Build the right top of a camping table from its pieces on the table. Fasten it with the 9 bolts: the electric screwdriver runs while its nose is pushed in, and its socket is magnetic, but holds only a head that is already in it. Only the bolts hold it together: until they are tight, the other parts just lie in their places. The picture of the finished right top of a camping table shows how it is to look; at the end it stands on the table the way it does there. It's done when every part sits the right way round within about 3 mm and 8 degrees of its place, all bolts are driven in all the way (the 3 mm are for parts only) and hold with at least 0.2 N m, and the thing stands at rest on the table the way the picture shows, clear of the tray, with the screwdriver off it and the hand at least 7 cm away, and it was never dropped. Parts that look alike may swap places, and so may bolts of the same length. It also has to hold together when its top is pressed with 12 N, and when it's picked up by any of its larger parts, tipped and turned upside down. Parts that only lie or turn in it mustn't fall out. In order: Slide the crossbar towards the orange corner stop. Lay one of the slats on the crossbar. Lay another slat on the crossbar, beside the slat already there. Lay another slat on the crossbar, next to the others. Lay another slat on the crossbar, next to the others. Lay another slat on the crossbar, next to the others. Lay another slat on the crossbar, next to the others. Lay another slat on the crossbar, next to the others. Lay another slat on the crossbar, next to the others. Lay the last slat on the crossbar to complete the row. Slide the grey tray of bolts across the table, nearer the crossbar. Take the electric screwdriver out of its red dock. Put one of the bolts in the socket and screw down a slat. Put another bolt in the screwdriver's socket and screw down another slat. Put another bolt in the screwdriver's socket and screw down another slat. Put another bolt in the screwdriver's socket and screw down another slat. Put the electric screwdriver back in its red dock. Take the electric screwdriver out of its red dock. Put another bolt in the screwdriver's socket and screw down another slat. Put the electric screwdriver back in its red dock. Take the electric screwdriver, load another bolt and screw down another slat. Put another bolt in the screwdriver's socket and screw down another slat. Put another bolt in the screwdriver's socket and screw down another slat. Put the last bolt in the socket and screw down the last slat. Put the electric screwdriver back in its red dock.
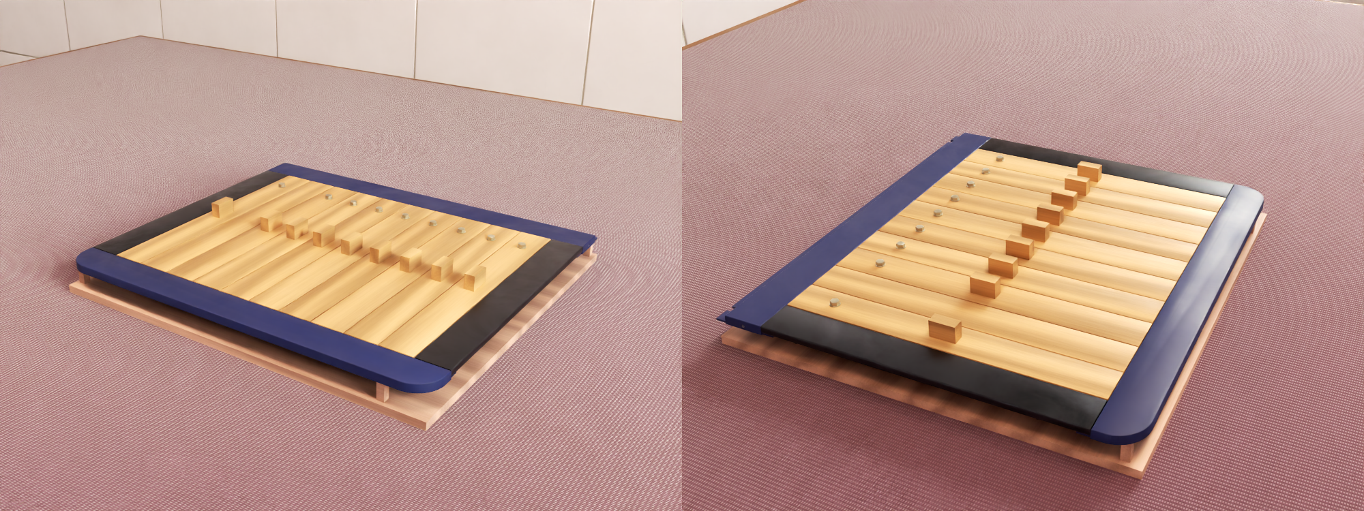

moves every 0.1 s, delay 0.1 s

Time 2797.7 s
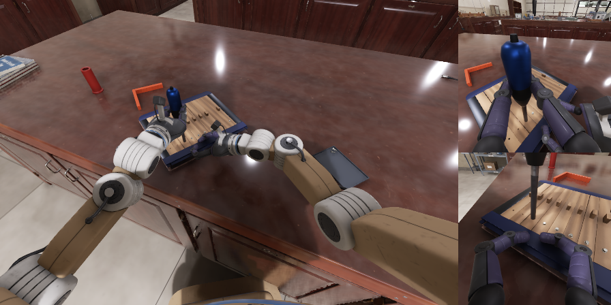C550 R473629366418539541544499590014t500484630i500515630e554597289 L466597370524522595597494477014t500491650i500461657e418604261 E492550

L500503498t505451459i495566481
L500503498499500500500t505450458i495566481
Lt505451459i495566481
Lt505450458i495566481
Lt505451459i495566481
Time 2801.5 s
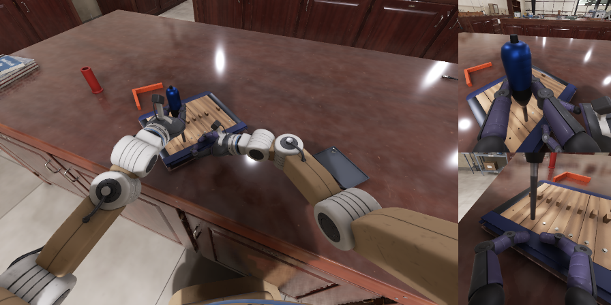C550 R473629366418539541544499590014t500484630i500515630e555597288 L466595370524523594597494476014t500491650i500461657e419604261 E492550

R500495499 Lt505451458i495565482
L501496499t505450457i495565482
Lt505451458i495565482
Lt506450457i495565482
Lt505451458i495565482
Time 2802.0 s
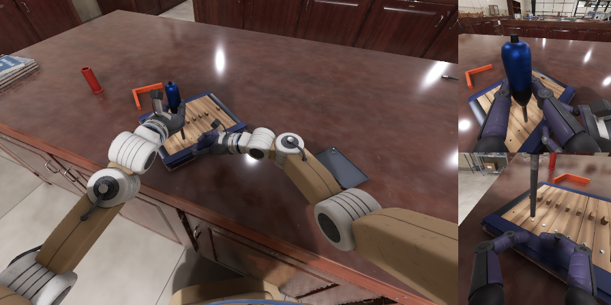C550 R473628366418539541544499590014t500484630i500515630e555597288 L466593370524523594597494476014t500491650i500461657e419604262 E492550

Lt506450457i495565482
Lt505451459i495565482
Lt505450457i495565482
Lt505451458i495565482
Lt506450457i495565482
Lt505451458i495565482
Lt506450457i495565482
Lt505451459i495565482
Lt506450457i495565482
Lt505451458i495565482
Lt506450457i495565482
Lt505451459i495565482
Lt506450457i495565482
Lt505451458i495565482
Lt506450457i495565482
Lt505451458i495565482
Lt506450457i495565482
Lt505451459i495565482
Lt506450457i495565482
Lt505451458i495565482
Lt506450457i495565482
Lt506451458i495565482
Lt506450457i495565482
Lt505451459i495565482
Lt506450457i495565482
Lt505451459i495565482
Lt506450457i495565482
Lt506451458i495565482
Lt506450457i495565482
Lt506451459i495565482
